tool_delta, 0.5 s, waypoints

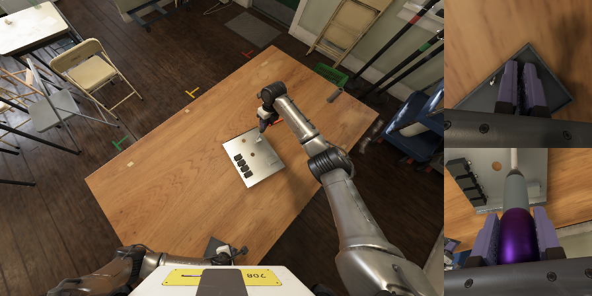R 218 630 374, 10 98 -20, 88 1 48, 36. L 39 861 -212, 30 95 9, 28 0 -96, 7. Base. Head 0 69. Camera 883, 0 93 36, 100 0 0

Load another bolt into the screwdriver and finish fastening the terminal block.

R500500499500500500464 L499499503500500500493 B500500500
